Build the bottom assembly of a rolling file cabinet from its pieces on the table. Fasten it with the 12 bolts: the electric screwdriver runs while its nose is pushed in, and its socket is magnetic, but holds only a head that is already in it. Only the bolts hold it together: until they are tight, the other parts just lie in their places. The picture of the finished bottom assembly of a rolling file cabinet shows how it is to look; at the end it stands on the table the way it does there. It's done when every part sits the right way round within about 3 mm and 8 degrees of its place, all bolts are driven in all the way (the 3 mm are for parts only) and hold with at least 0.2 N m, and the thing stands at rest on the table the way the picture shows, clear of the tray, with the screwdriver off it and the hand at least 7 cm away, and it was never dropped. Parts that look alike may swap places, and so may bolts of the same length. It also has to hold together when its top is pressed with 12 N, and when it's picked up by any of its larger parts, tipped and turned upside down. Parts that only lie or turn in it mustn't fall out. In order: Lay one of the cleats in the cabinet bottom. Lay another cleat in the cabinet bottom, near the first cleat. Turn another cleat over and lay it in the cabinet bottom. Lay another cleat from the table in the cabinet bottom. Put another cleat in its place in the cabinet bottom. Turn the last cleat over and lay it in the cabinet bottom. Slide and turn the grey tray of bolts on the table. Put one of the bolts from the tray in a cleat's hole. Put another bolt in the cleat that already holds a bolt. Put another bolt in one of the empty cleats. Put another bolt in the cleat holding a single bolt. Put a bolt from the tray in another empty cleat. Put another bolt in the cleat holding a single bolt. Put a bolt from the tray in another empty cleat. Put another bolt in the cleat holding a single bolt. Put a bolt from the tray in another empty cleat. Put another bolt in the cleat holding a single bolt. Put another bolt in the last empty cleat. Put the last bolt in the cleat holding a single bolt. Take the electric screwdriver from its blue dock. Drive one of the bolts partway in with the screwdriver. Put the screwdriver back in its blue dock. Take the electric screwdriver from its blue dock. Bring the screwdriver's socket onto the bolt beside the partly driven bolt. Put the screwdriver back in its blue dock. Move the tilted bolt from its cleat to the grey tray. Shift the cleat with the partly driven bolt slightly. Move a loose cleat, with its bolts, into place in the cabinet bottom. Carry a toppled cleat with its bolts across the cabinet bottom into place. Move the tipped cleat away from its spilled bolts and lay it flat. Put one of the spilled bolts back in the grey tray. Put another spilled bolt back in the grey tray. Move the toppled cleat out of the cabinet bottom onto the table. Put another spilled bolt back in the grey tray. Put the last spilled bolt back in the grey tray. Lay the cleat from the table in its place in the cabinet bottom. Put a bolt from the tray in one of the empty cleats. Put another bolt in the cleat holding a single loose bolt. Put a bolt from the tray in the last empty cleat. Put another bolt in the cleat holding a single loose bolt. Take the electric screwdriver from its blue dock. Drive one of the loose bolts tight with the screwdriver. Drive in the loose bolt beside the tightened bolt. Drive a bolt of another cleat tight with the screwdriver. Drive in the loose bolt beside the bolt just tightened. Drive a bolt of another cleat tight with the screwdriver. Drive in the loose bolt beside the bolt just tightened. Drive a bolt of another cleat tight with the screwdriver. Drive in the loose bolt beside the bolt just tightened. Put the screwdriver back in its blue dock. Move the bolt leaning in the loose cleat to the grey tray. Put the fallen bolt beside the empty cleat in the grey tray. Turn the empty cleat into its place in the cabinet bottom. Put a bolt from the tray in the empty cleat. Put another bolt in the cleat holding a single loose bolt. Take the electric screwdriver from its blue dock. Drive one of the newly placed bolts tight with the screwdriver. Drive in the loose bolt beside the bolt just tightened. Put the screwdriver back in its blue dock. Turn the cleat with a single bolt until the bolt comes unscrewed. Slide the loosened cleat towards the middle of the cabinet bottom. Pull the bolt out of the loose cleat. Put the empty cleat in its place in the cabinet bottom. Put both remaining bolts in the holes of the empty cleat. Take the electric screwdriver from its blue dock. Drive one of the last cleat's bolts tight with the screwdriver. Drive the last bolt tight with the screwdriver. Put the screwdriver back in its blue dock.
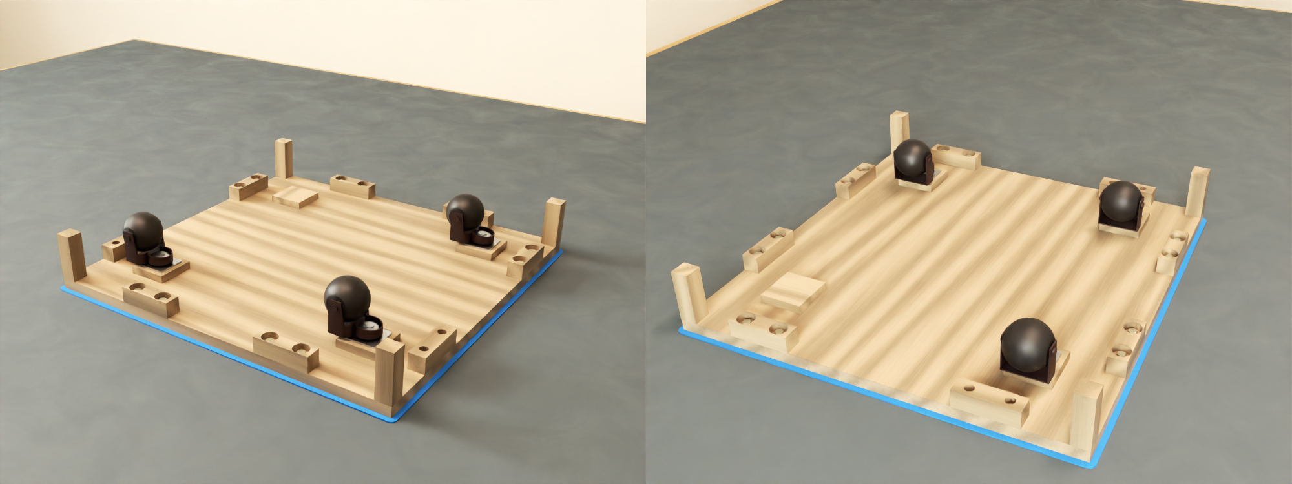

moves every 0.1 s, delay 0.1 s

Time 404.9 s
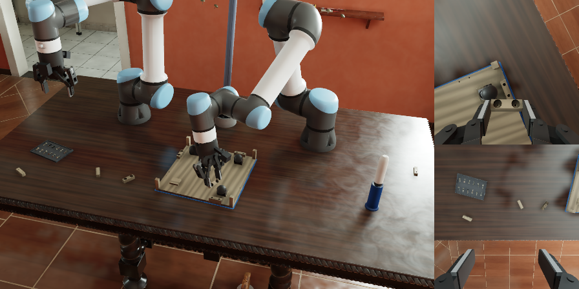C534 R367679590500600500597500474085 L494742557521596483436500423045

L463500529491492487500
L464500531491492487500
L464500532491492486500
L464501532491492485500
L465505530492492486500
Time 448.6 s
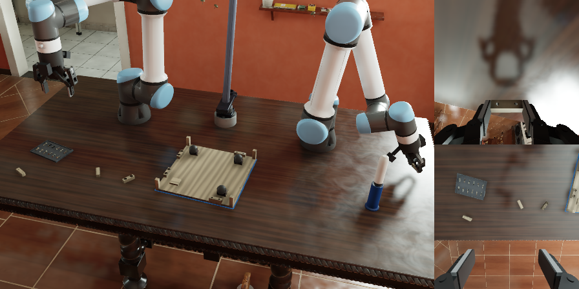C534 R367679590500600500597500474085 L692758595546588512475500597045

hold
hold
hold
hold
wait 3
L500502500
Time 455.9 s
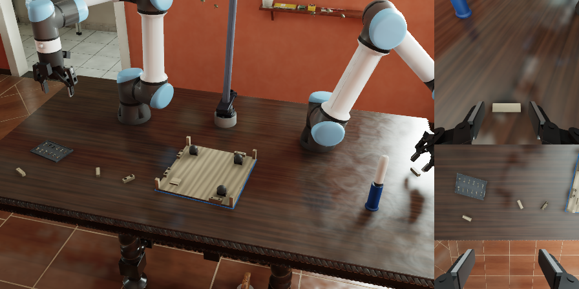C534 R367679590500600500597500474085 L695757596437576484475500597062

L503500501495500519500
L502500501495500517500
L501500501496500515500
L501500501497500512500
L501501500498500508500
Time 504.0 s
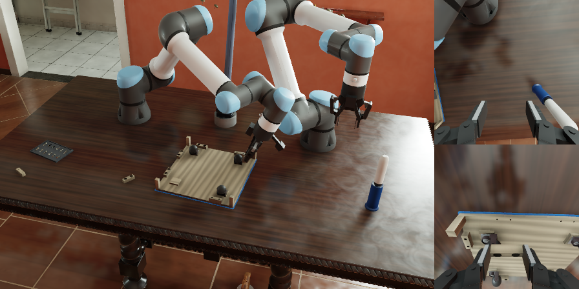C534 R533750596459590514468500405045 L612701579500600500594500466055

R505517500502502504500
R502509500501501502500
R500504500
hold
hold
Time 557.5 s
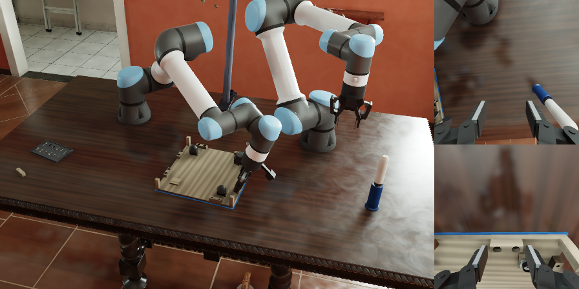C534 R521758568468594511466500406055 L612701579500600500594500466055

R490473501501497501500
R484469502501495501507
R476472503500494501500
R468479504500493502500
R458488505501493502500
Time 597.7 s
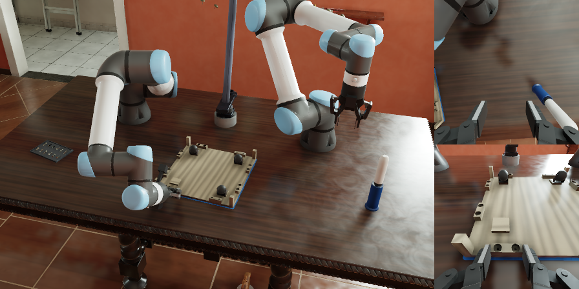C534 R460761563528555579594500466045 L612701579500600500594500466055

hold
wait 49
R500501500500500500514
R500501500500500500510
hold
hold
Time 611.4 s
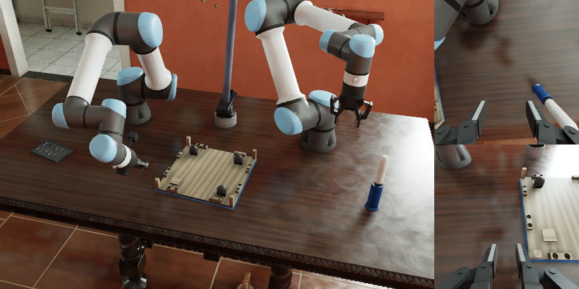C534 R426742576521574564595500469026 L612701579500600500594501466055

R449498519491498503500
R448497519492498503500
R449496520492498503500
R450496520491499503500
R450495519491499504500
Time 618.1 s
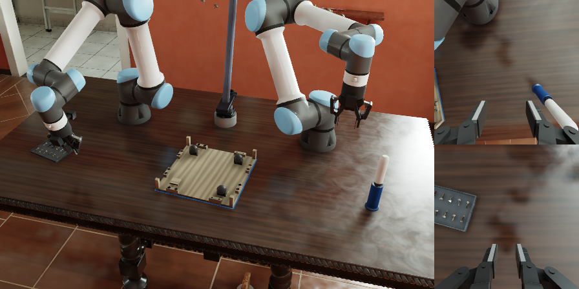C534 R364743600509594533596500474026 L612701579500600500594500466055

R490505509505503498500
R486507514508505498483
R481510519511507497500
R478514523513508495500
R477517525514509494500
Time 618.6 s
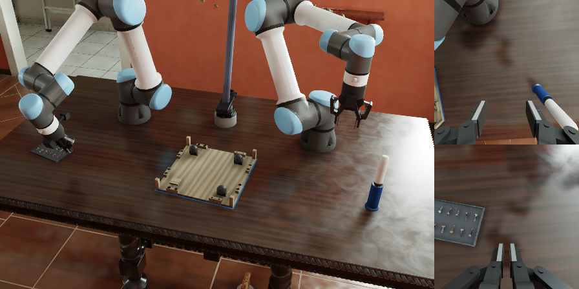C534 R356748609518587546593500464009 L612701579500600500594500466055

R479518524514509494500
R481517521513508494500
R483515518511507495500
R487511513508505497500
R492507508505503498500
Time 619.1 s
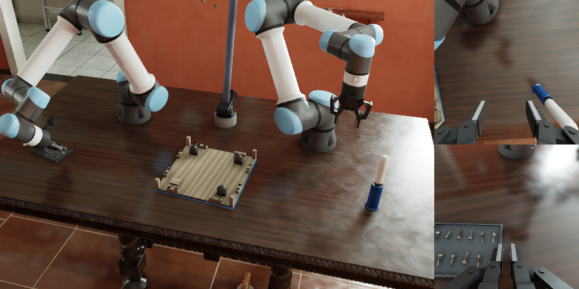C534 R347756619534573559587500451009 L612701579500600500594500466055

R496503504503501499500
hold
hold
R500500500500500500500
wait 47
R501502501
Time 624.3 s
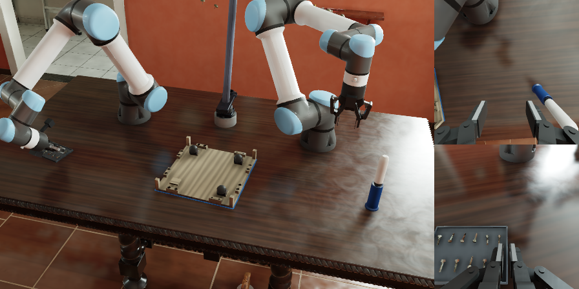C534 R345757620535571561586500450009 L612701579500600500594500466055

R502504502
R503506504
R503508505
R502509504
R501509503
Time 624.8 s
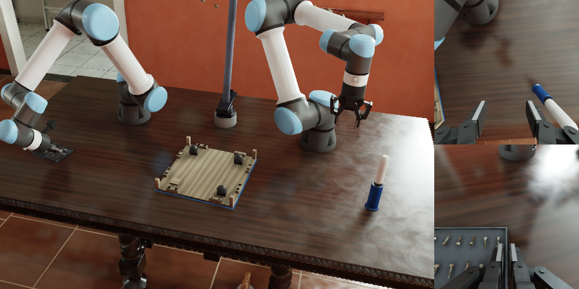C534 R347760622535571561586500450009 L612701579500600500594500466055

R500507501
R500504500
R501502500
hold
hold
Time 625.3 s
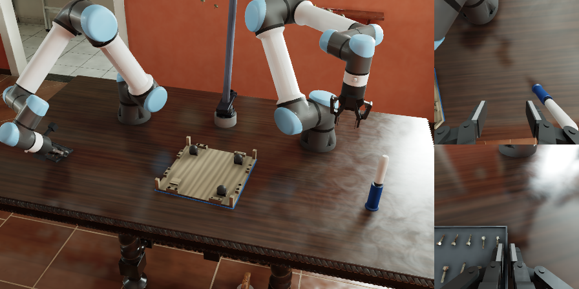C534 R347762623535571561586500450009 L612701579500600500594500466055

R500500500500500500491
hold
hold
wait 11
R500499501
R500498501
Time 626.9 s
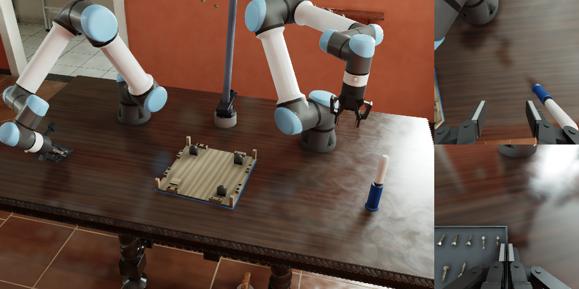C534 R347762623535571561586500450002 L612701579500600500594500466055

R501498502500498500500
R502497504500496500500
R503497507500494500500
R503498509500492500500
R504499512500490500500
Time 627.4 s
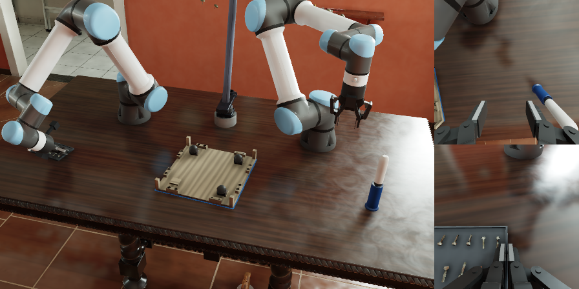C534 R348762626530571564590500457003 L612701579500600500594500466055

R506499514500489500500
R506499514500488500500
R505499514501488500500
R504499514501488500500
R504499514500488500500
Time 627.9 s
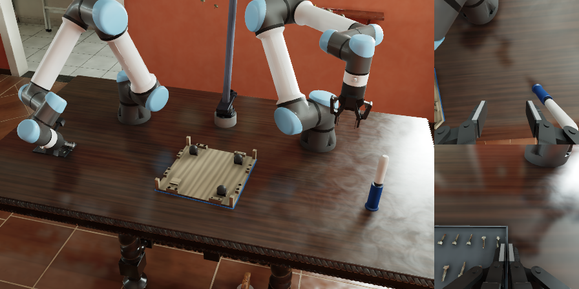C534 R351762633516571569598500478003 L612701579500600500594500466055

R503498514500487500500
R503498514500487500500
R502498514500488500500
R501499515500488500500
R499499515501488500500
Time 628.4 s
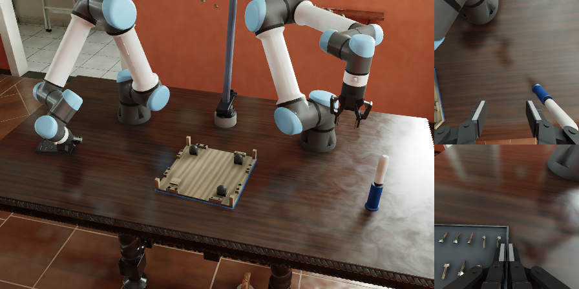C534 R352762641499571570600500501003 L612701579500600500594500466055

R499498515501488500500
R499498515500488500500
R498499515500488500500
R497499514500488501500
R497498513501489501500
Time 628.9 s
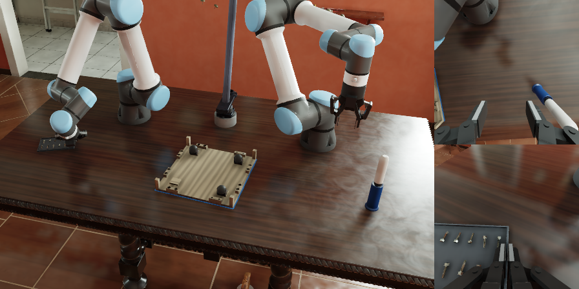C534 R351762649484571568597500523003 L612701579500600500594500466055

R498499511501491500500
R498500508500494500500
R499500505500496500500
R499501502
hold
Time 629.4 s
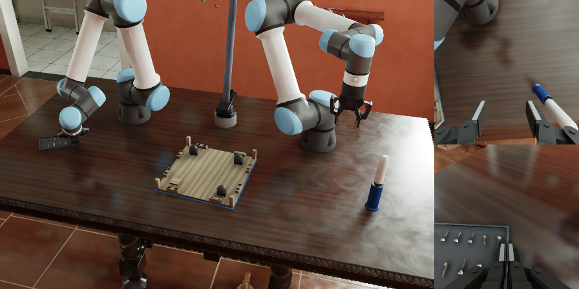C534 R350762653476571566594500533003 L612701579500600500594500466055

R500501500
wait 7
R500501500500500500514
R500501500500500500504
hold
hold
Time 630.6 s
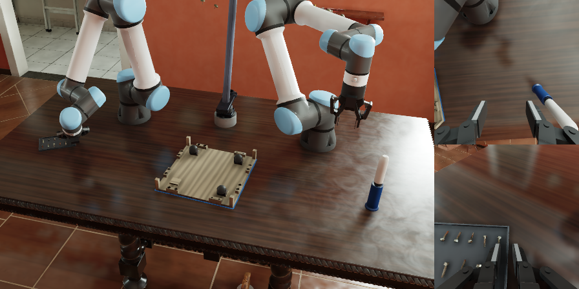C534 R350762653476571566594500533010 L612701579500600500594500466055

hold
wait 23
R500499500
R500496500
R500491500
R499485500501500500500
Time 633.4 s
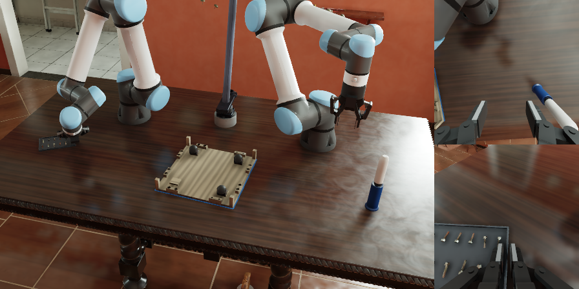C534 R350761653476571566594500533010 L612701579500600500594500466055

R497480497503501501500
R494476492505501502516
R489477486507502502500
R484482480508503502500
R481493477509503503500
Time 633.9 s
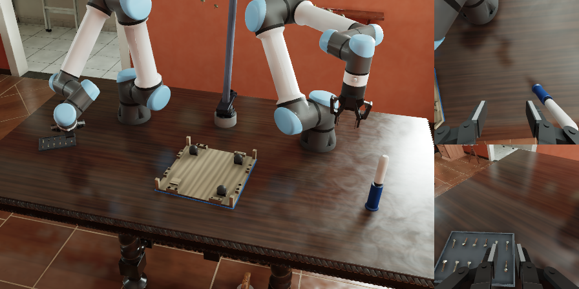C534 R346749648476564573595500531026 L612701579500600500594500466055

R481505477509503503500
R484514480509503502500
R489518486508502502500
R494517492505502502500
R498513497503501501500
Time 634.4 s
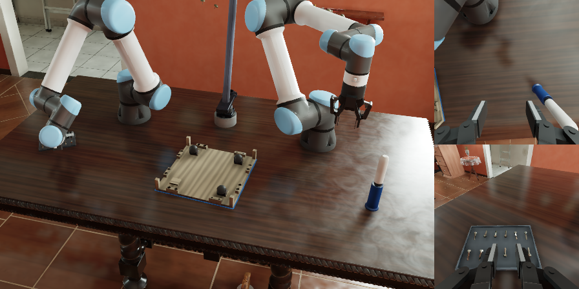C534 R338756639477552583596500526026 L612701579500600500594500466055

R499508500
R500503500501500500500
hold
hold
hold
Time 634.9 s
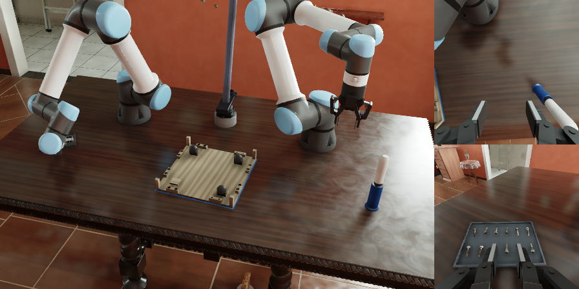C534 R338758638477550584597500526026 L612701579500600500594500466055

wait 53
R499500501
R499500502500501500500
R499500503
R498500504500501500500
R498500504
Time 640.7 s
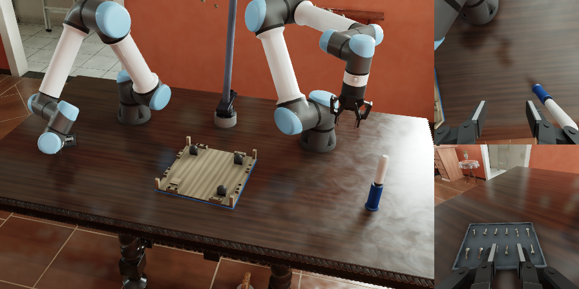C534 R338758640478550584597500525026 L612701579500600500594500466055

R499500503500501500500
hold
hold
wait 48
R499500501500500500485
R499502502
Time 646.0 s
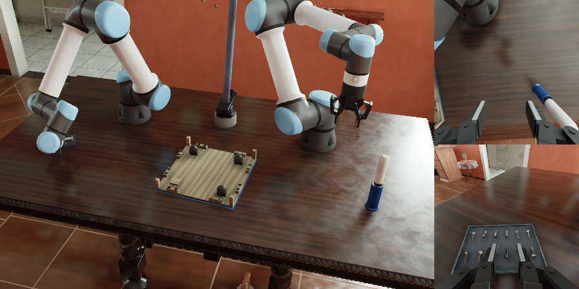C534 R337758641479550584597500524026 L612701579500600500594500466055

R500504502
R500507503
R499509504
R499509503
R500506501
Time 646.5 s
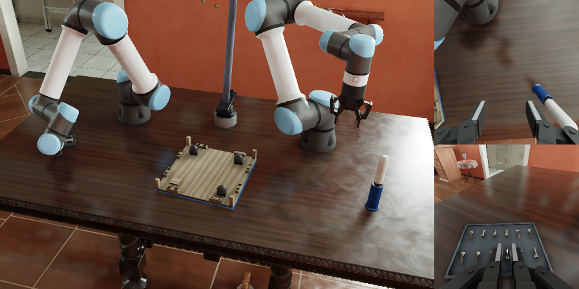C534 R337761642479550584597500524011 L612701579500600500594500466055

R500504500
R500503500
hold
hold
hold
R500500500499500500489
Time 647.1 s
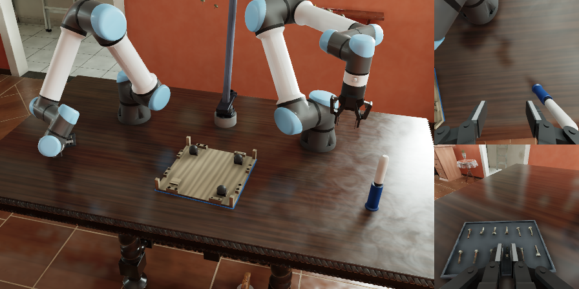C534 R337763642479550584597500524011 L612701579500600500594500466055

hold
hold
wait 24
R500498500
R501495500
R504491499499498500500
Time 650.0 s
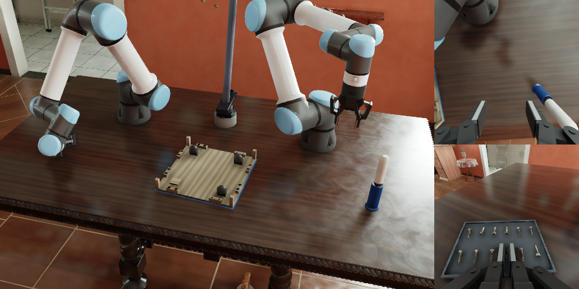C534 R337762642479551584597500524006 L612701579500600500594500466055

R507489498498496500500
R513487497496493499500
R520486497495490498500
R524486495493487497500
R528487494492485496500
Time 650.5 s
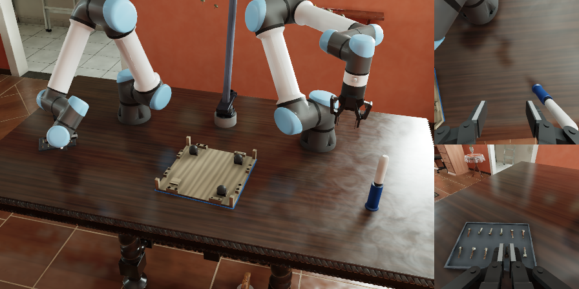C534 R344755641470556577593500536006 L612701579500600501594500466055

R530489493492484496500
R530491493492484496500
R530493493493484495500
R530494492493484494500
R530495491493484493500
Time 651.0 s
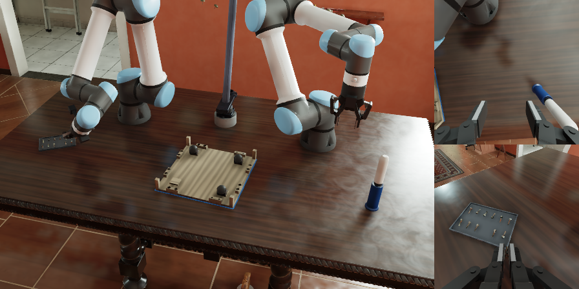C534 R360750637455569556578500562006 L612701579500600501594500466055

R531496490493484493500
R532497488493484493500
R533498488494484492500
R532498489495484492500
R531498490495484492500
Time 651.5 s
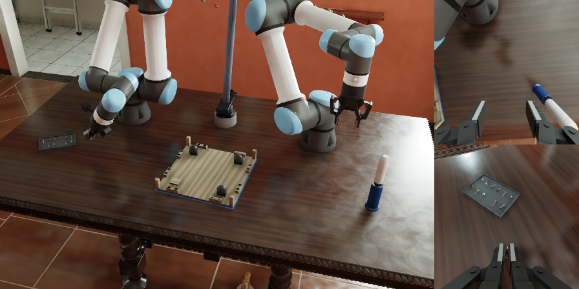C534 R378748631450580533556500583006 L612701579500600501594500466055

R530498489495484491500
R531499490496484490500
R532499490497484490500
R532498490497484491500
R532497489498484491500
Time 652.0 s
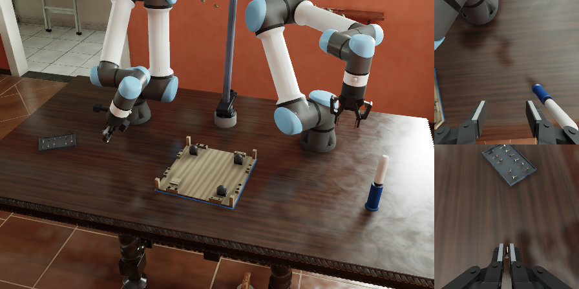C534 R395747625457589512528500596006 L612701579500600501594500466055

R532497488498484490500
R530498486499484489500
R527499483500484490500
R525500479500485490500
R525500476500484490500
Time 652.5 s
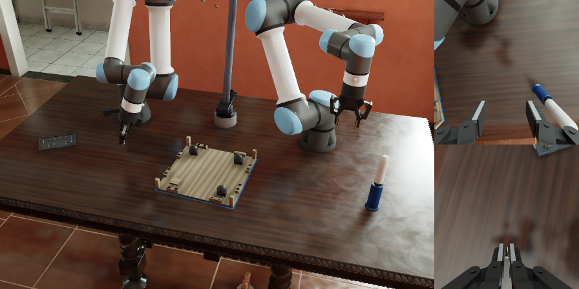C534 R411746617470595499498500600006 L612701579500600500594500466055

R525500475501484490500
R524500475502484490500
R523500474502484490500
R522500475503484490500
R523500475504484490500
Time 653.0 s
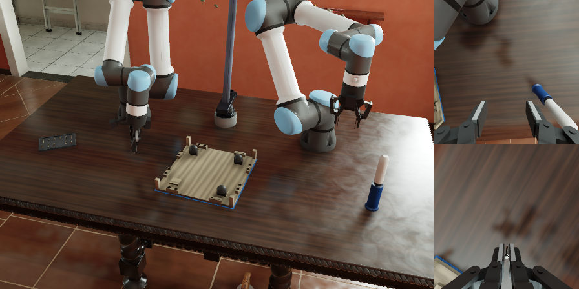C534 R423746605486599496471500596006 L612701579500600500594500466055

R523500474504484491500
R522501474504484491500
R521501474505484491500
R522500474505484492500
R522500475505484492500
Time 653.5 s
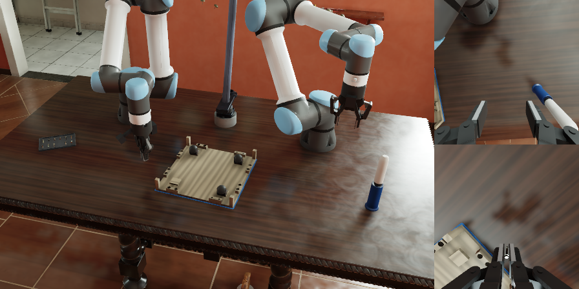C534 R436746590504600503440500580006 L612701579500600500594500466055

R522501475506484492500
R521503475507484493500
R519505475507485494500
R518507475507485494500
R518509476508484494500
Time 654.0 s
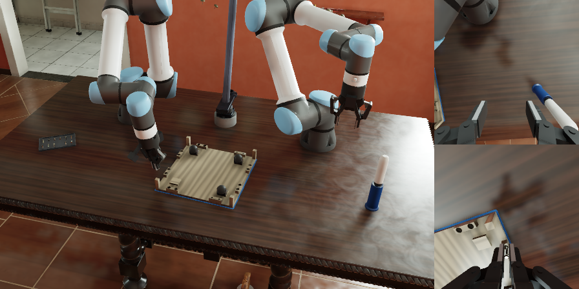C534 R448747577513598518419500559006 L612701579500600500594500466055

R518509476508484495500
R516508479507486496500
R513505483505489497500
R509504488504493498500
R506503492502496499500
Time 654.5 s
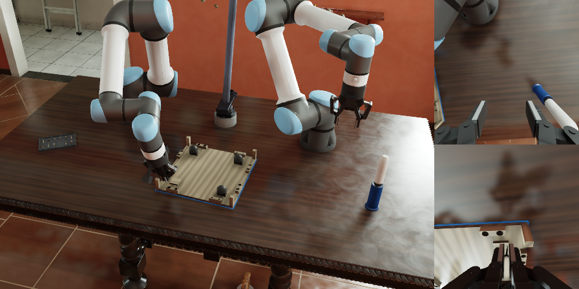C534 R456751566513594533407500537006 L612701579500600500594500466055

R502502496501498500500
hold
hold
hold
R500499499
hold
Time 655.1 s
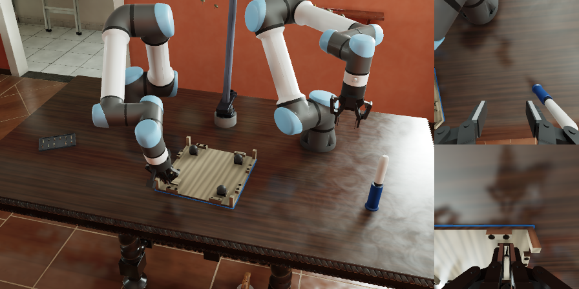C534 R457751564512593535406500534006 L612701579500600500594500466055

R500500500
hold
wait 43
R500502500
R501505500
R501506500
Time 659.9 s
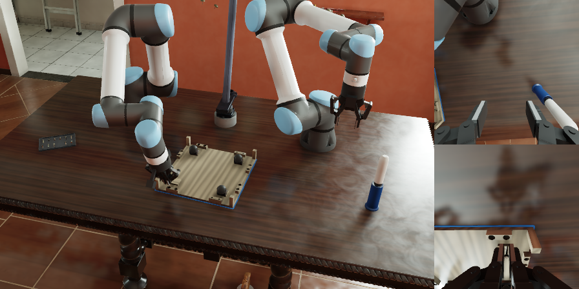C534 R457752564512593535406500534006 L612701579500600500594500466055

R500505499
R499505499
R500506500
R500506500
R500505499
